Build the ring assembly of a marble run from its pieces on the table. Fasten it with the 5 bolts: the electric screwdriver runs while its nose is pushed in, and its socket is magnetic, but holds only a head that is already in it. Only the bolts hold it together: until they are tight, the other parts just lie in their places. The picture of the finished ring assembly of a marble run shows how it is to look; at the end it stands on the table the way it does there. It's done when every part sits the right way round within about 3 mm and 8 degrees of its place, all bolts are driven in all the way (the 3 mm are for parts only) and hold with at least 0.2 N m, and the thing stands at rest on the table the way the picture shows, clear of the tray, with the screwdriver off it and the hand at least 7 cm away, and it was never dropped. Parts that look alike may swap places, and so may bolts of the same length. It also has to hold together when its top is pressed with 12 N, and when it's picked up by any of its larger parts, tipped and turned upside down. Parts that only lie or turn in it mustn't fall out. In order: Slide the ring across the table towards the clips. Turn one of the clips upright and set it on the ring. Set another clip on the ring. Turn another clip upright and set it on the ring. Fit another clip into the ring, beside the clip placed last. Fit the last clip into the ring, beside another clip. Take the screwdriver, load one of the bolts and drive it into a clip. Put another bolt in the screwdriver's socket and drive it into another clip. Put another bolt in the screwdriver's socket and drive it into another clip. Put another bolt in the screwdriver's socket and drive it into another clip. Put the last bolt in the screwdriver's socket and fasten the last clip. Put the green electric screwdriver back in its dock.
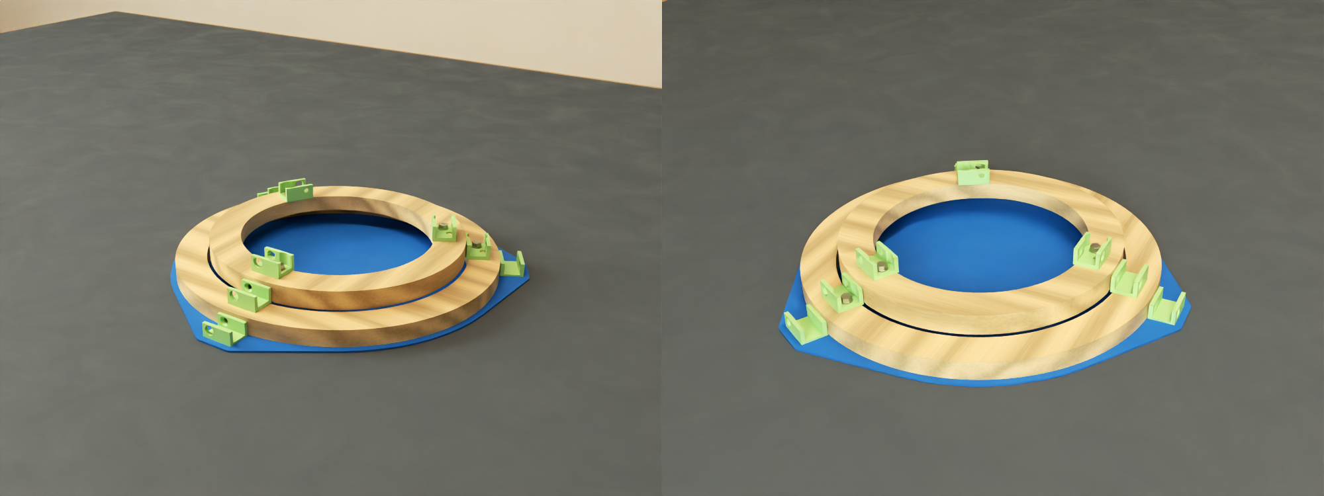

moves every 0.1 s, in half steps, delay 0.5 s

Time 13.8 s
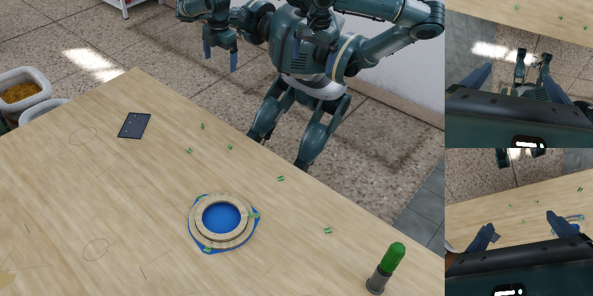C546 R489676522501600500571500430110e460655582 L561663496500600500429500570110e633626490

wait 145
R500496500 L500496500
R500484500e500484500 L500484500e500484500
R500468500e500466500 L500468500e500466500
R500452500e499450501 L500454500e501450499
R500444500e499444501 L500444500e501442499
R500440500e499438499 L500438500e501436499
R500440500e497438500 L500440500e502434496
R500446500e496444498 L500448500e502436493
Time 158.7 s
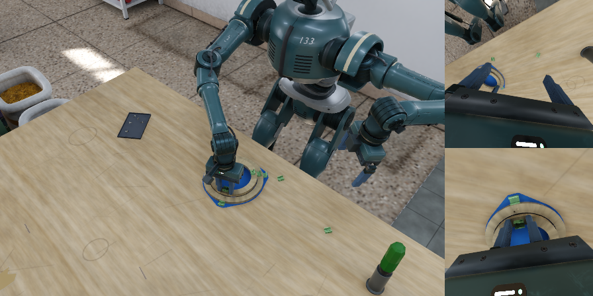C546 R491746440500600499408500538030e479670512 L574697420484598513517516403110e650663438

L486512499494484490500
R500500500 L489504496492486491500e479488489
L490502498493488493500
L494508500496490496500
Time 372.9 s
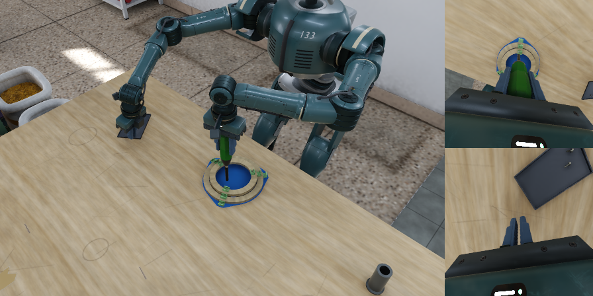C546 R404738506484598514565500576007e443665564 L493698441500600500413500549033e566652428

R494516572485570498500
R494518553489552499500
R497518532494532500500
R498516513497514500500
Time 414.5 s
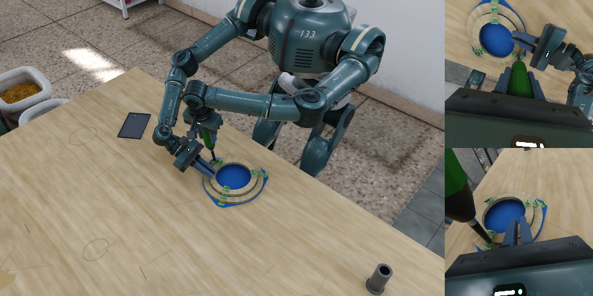C546 R481741454577546456451500413008e456690547 L479708465509597520413498549033e547660441

L500506500
L500504500
L500504500
hold
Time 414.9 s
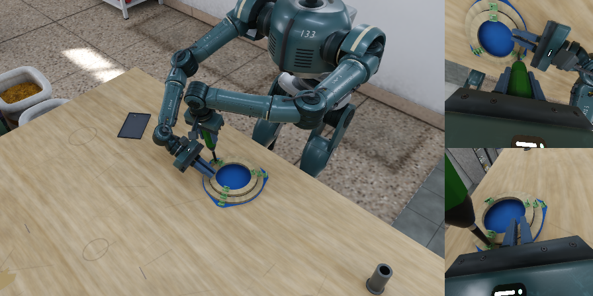C546 R481741454577546456451500413008e456690547 L480710466510597520413498550033e548661440

L500502500
L500502500
L500502500
L500504500
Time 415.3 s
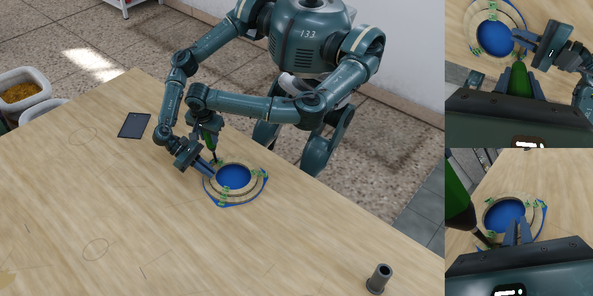C546 R481741454577546456451500413008e456690547 L480712467510597520413498550033e548662440

L500498500
hold
hold
hold
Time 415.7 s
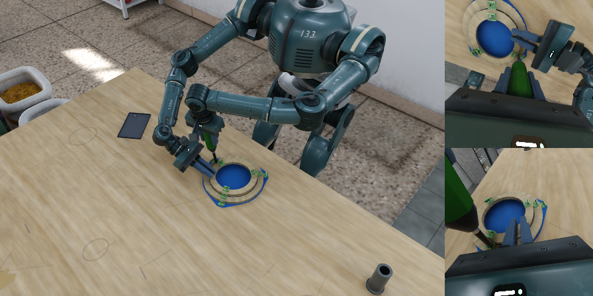C546 R481741454577546456451500413008e456690547 L480712466510597520413498550033e548662440

hold
hold
hold
hold
hold
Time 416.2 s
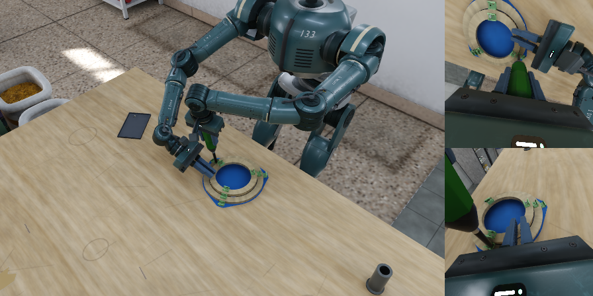C546 R481741454577546456451500413008e456690547 L480712466510597521413498550033e548662440

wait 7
L500498497
hold
L499498499
L500498503496500501500
L504498507493500504500
L506496513490500506500
L508496515487498506500
L507496517487500506500
L509496516487500506500
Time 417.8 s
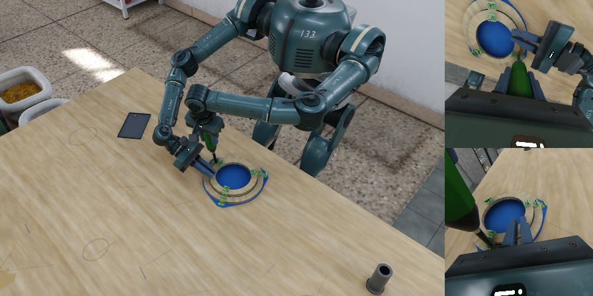C546 R481741454577546456451500413008e456690547 L480713466509598520413498550033e548662440

L509498516487500506500
L507498517487500506500
L506498516488500505500
L506498513490500504500
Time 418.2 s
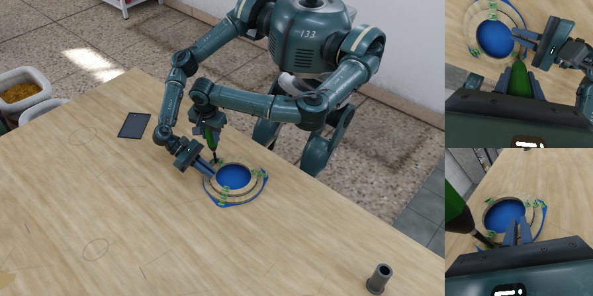C546 R481741454577546456451500413008e456690547 L481712470505599512413499549033e549661439

L504498507494500502500
hold
hold
hold
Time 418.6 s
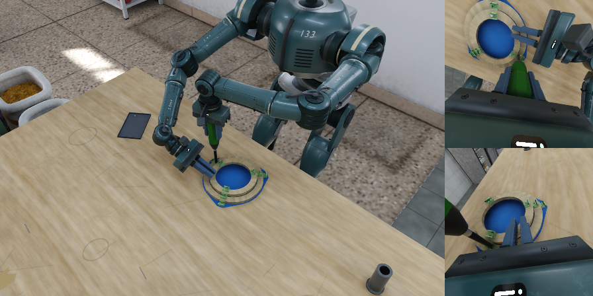C546 R481741454577546456451500413008e456690547 L483712473501600502413499550033e550659438

hold
hold
L501498501
R500502500 L503498500
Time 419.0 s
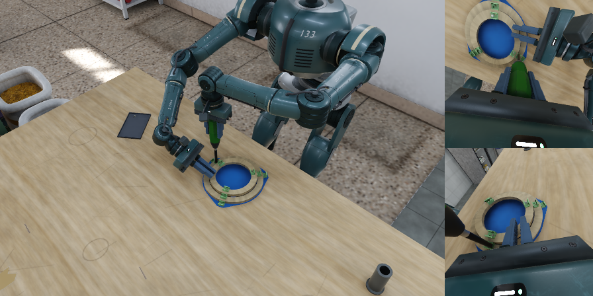C546 R481741454577546456451500413008e456690547 L483712474500600500413500550033e550658438

R500506500 L504500499
R500508500 L506500498
R500508500
R501506499
R501506499
R500506500 L499500501
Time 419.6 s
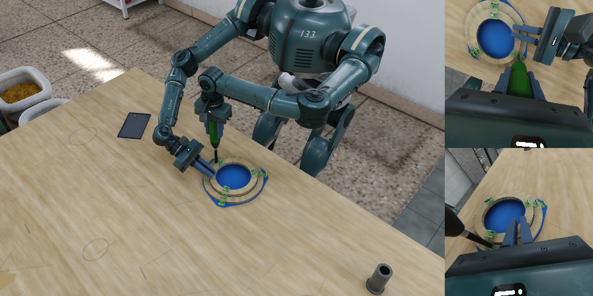C546 R481742454577546456451500413008e456691546 L484713474500600500413500550033e550659438

L496500501
R500504500 L494500502
R500504500 L496500504
R500504500
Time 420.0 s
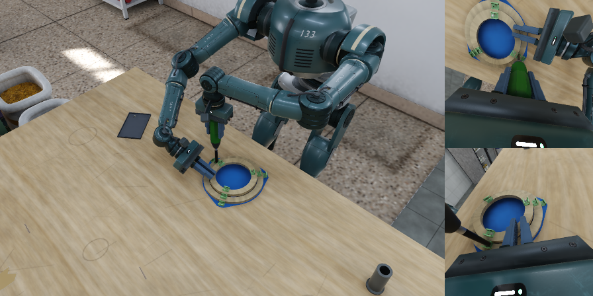C546 R481743454577546456451500413008e457691546 L484713474499600500413499550033e551659438

hold
L501500501
L503500500
L504500499
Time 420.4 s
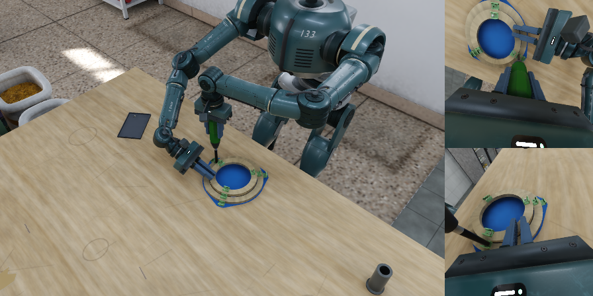C546 R481744454577546456451500413008e457692546 L483713474500600500413500550033e549659439

L503502497
L501504499
L500506500
L500508500
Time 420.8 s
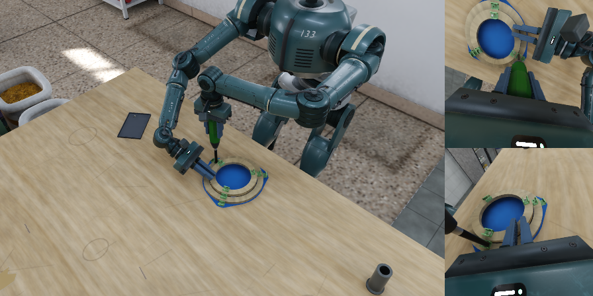C546 R481744454577546456451500413008e457692546 L483713474500600499413500550033e549658439

L500508500
L500508500
hold
L500508500
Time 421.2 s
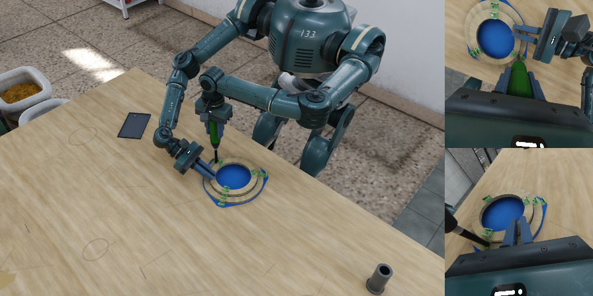C546 R481744454577546456451500413008e457692546 L484713474499600500413499550033e550659438

hold
L500508500
hold
L500508500
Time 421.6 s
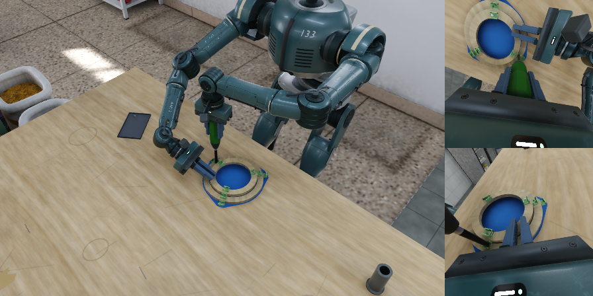C546 R481744454577546456451500413008e457692546 L484713474499600500413500550033e550659438

hold
L500508500
hold
L500510500
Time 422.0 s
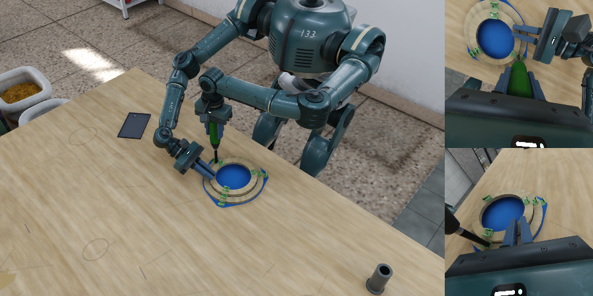C546 R481744454577546456451500413008e457692546 L483713474499600500413500550033e550659438

hold
hold
hold
hold
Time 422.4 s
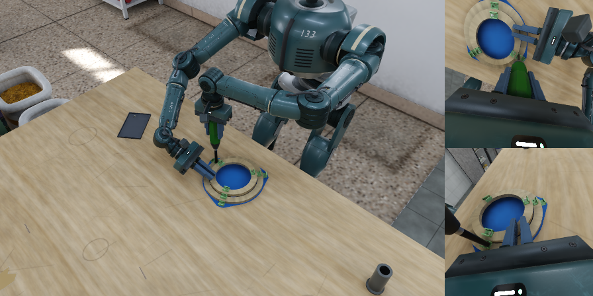C546 R481744454577546456451500413008e457692546 L483714474499600500413500550033e550659438

hold
hold
L500510500
hold
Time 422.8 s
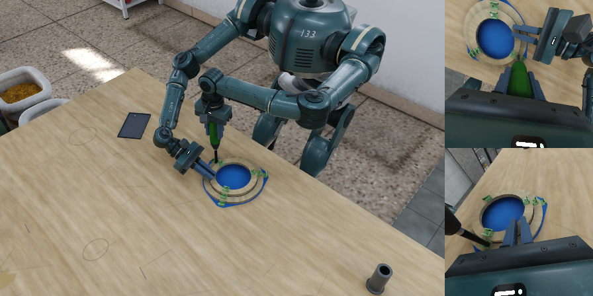C546 R481744454577546456451500413008e457692546 L483714474499600500413500550033e550659438

hold
hold
hold
hold
